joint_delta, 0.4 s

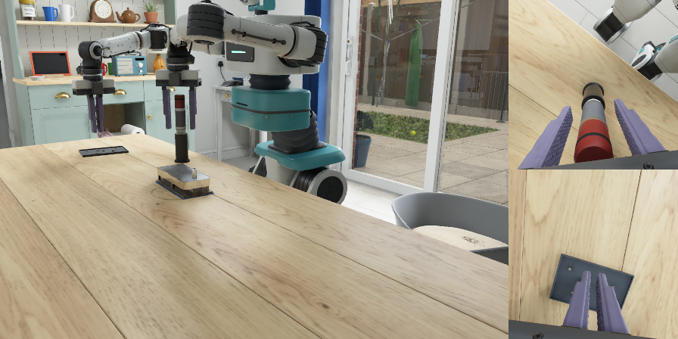R joints 99 46 -107 80 -82 81 -67, 539 -308 835, 0 0 -100, -98 -17 0, 10. L joints 100 9 -94 108 -82 84 -27, 332 -27 875, 0 0 -100, -82 57 0, 64. Torso joints 283. Base. Camera 763 1348 1112, -43 -87 -26, -90 44 0

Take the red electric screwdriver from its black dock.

L500500500500500500500436 B500500500
